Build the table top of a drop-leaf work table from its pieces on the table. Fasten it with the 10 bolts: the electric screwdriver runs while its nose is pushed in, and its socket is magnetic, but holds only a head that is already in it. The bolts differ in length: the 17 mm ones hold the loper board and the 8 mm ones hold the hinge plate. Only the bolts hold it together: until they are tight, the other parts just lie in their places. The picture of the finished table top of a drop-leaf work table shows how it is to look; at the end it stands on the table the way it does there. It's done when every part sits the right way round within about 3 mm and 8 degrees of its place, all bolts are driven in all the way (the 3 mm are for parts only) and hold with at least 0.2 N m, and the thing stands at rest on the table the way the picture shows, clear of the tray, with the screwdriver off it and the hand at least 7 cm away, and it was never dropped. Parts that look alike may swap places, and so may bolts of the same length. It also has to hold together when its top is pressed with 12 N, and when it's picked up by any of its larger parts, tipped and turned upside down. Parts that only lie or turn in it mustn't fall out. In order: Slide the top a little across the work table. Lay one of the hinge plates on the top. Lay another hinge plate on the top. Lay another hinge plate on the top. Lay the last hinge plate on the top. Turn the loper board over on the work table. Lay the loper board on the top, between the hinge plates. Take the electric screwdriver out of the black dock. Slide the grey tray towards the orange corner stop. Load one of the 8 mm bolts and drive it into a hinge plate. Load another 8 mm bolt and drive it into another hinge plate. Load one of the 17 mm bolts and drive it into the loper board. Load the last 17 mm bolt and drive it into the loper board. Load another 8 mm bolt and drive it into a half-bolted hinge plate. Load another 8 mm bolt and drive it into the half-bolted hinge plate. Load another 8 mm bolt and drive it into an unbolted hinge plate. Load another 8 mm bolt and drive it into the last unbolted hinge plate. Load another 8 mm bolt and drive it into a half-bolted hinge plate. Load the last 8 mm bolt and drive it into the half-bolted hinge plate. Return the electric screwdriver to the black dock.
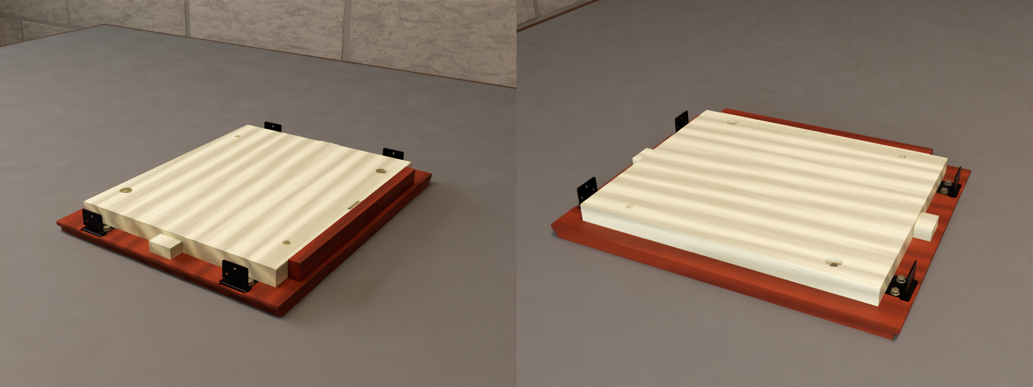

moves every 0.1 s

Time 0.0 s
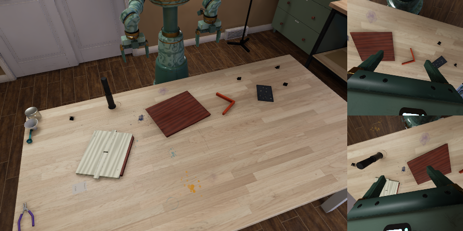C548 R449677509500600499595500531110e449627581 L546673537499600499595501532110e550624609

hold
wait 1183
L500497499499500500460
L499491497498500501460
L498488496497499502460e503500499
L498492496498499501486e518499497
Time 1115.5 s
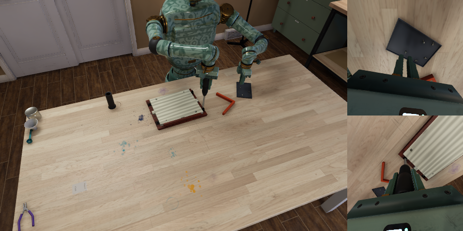C548 R542710486500600500402500521033e478664520 L608746538499600501510501401011e646707599

hold
hold
hold
hold
hold
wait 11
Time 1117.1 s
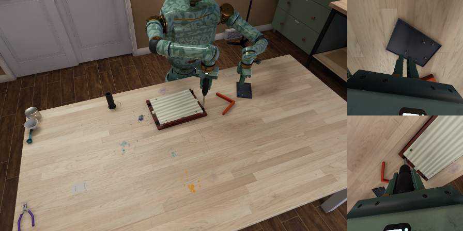C548 R542710486500600500402500521033e478664520 L608746538499600501510501401011e646707599

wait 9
R500501500 L499503500
R500504500 L499507500
R500508500 L500513500
R499510500e499511499 L501516500
R499510500 L500516501500499499500
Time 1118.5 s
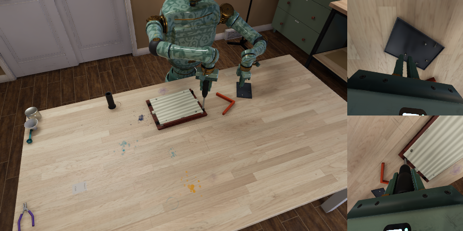C548 R542713486500600500402500521033e478667519 L608751538499600501510501401011e644710600

R500508500 L499513501
R500504500 L499509500500500500500
R500502501 L500506500
L500504500
R499500501
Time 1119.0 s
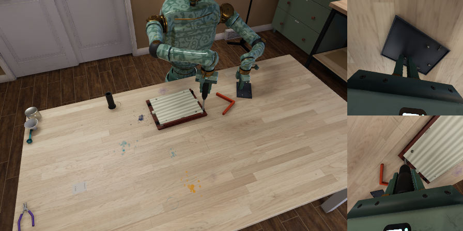C548 R542717486500600500402500521033e478669519 L608756538499600501511501401011e643714601

L500501501
R500499500 L500501501
hold
R500498502 L500500501500500500489
R499498502
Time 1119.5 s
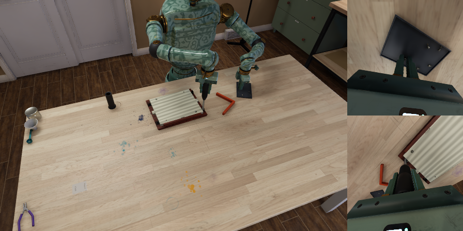C548 R542717486500600500402500521033e478669519 L608757538499600501511501401006e643714601

hold
R499499500
R500500500
hold
R500500501
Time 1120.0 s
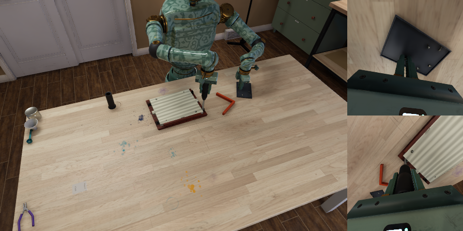C548 R542717486500600500402500521033e477670519 L608757538499600501511501401006e643714601

hold
L499499500
hold
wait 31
R500499501
R500501501
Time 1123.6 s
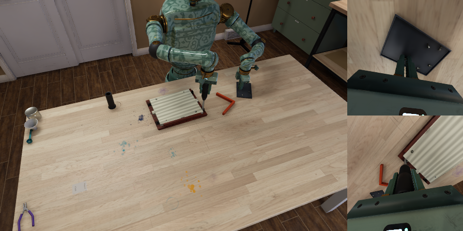C548 R542718486500600500402500521033e477670519 L608757538499600501511501401006e643714601

R500503501
R500505500
R500505500
hold
R500503501
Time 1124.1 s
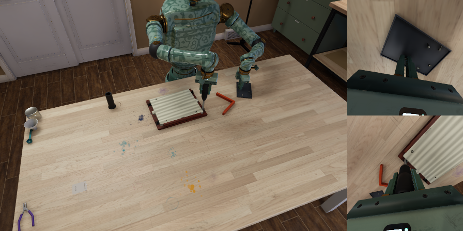C548 R542718486500600500402500521033e478670519 L608757538499600501511501401006e642714601

hold
R499504501
hold
R499503500
hold
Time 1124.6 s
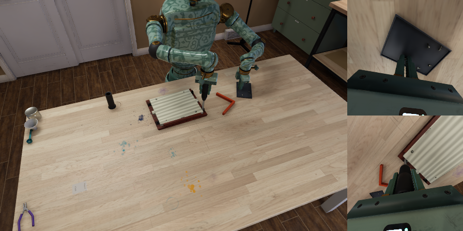C548 R542718486501600500402501521033e477670519 L608757538499600501511501401006e643714601

R500504501
R500504501
hold
hold
hold
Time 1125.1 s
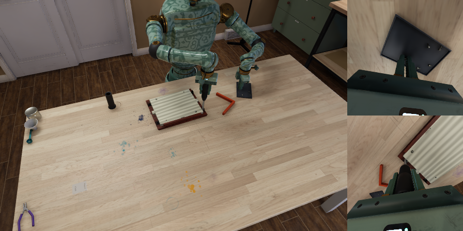C548 R542719486500600500402500521033e477670519 L608757538499600501511501401006e643714601

Re499493500
hold
hold
R500504501
hold
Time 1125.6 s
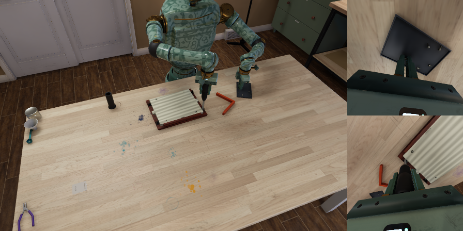C548 R542719486500600500402500521033e477668519 L608757538499600501511501401006e643714601

hold
R500504500
hold
hold
hold
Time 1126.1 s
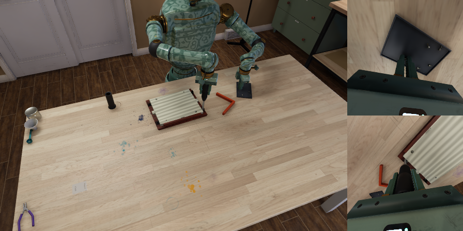C548 R542719486500600500402500521033e477668519 L608757538499600501511501401006e643714601

hold
R499504501 L501499500
L503499500
L505499500
R500504500 L505499499
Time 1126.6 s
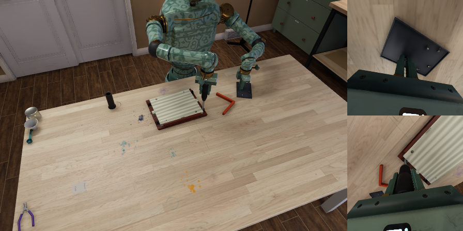C548 R542719486501600500402501521033e477668519 L609757538499600501511501401006e643714601

L504499499500500500515
L502500500500500500504
L501500500
hold
R500504501
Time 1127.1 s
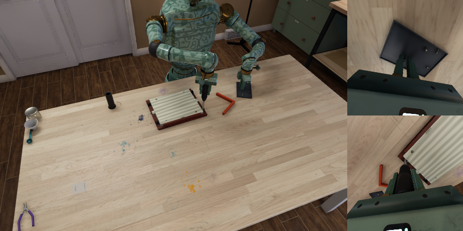C548 R542719486500600500402500521033e477668519 L610757538499600501511501401010e643714601

hold
hold
L499500500
L497500500
L495499500e497504499
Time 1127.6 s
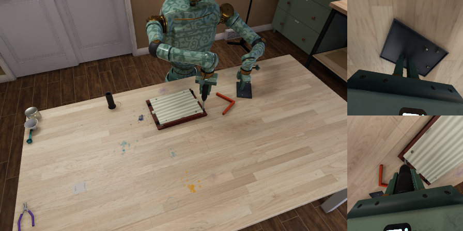C548 R542719486500600500402500521033e477668519 L609757538499600501511501401010e643714601

L494499500
L495500500
L497500500
L498500500
hold
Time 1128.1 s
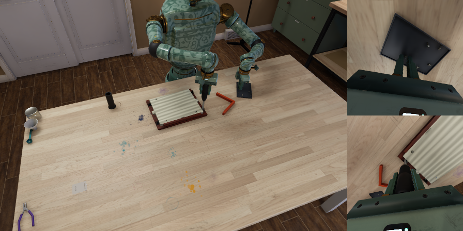C548 R542719486500600500402500521033e477669519 L607757538499600501511501401010e642715600

hold
hold
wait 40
L499499500
R499502501 L496499500
R499498501 L495500500500500500497
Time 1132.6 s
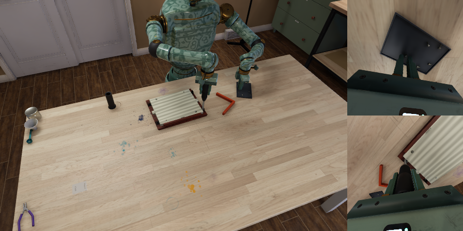C548 R542719486500600500402500521033e477668519 L607756538499600501511501401010e642715600

R500492500
R500486501
R500477501 L502499501
R499477502 L503499502
R500482501 L503500502
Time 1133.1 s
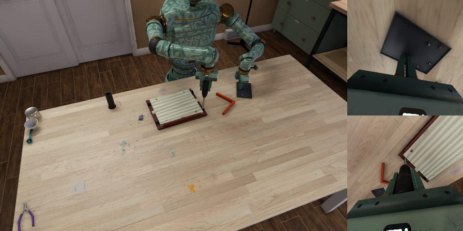C548 R542711486501600500402501521033e478664520 L607756538499600501511501401004e642715600

R500489500
R500494500 L499501501
hold
hold
hold
L500500500
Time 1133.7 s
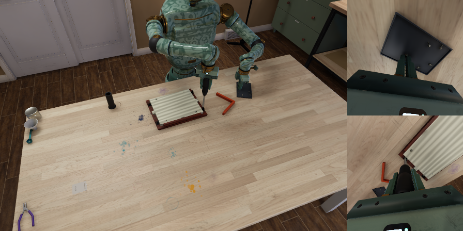C548 R542709486500600500402500521033e478662520 L607757538499600501511501401004e642715600

L500500500499500500495
hold
hold
hold
hold
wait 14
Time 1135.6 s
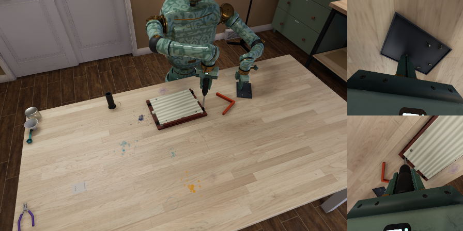C548 R542709486500600500402500521033e478662520 L607757538499600500511501401002e642715601

hold
hold
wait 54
L500497501
L499494501
L497489500499502499500
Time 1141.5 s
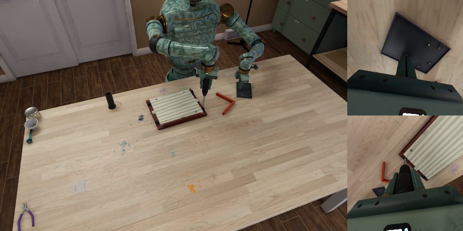C548 R542709486500600500402500521033e478662520 L607756538499600500511500401002e642714600

L494485498497504497500
L489483494492509494500
L482485490488515491500
L478487488485519489500
L477489486484521487500
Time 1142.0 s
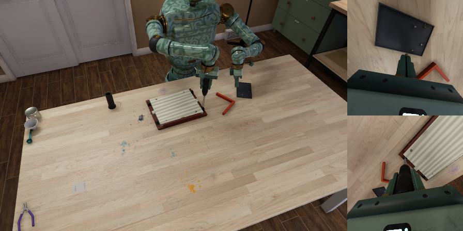C548 R542709486500600500402500521033e478662520 L598748533511597480484481403002e640714596

L476490486483523487500e483518496
L476490487483523487500
L476489487483523487500
L477489487483523487500
L476489487483523486500
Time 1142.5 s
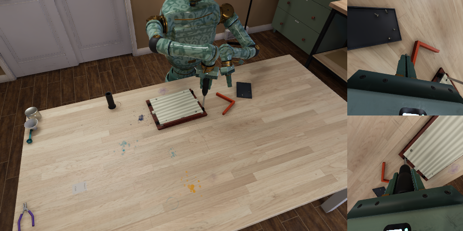C548 R542709486500600500402500521033e478662520 L586742525518582445441465428002e633722595

L476489488483523486500
L476489489483523486500
L477489489483524486500
L476489489483523485500
L476489490483523485500
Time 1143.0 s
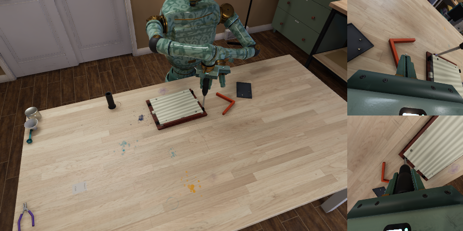C548 R542709486500600500402500521033e478662520 L573737519508557418409470470002e633720595

L476489490482523485500
L477490491482522484500
L477491492483520485500
L479491493484519486500
L484493495487515489500
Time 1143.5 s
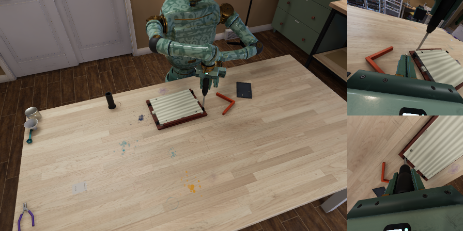C548 R542709486500600500402500521033e478662520 L560732515487530405401495512002e636714592

L490496497492510493500
L495498498496505496500
L498499499
Le501496498
hold
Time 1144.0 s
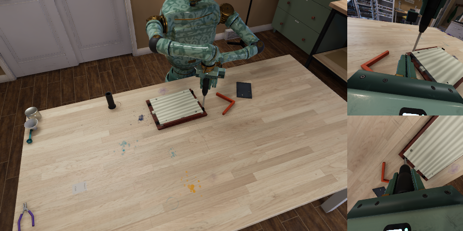C548 R542709486500600500402500521033e478662520 L558731514482525405402500519002e637712591

hold
hold
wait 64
R500497502
R501494503500499500500
R503488506500498500500
